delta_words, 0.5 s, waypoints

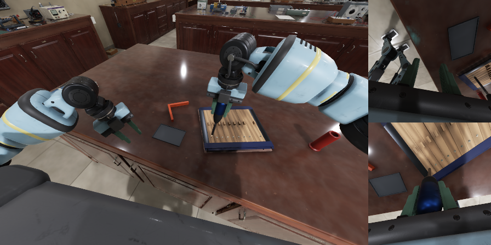R 132 326 330, 0 100 0, 93 0 -36, 35. L -196 391 267, 36 93 -3, 75 -27 61, 40. Base. Head 12 50. Camera 521, 0 76 65, 100 0 0

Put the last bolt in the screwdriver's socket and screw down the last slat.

R up 1 close 10 L left 153 up 29 near 63 tipaway 6 cw 22 tipleft 16 B500500500
